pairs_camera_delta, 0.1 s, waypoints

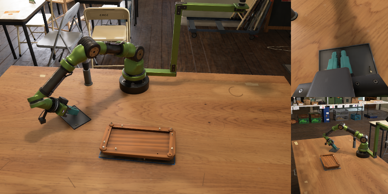R -346 70 1216, 48 24 84, 73 43 -54, 11. Camera 830, 1 -79 -61

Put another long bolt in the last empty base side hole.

position x=+0 y=+0 z=+1
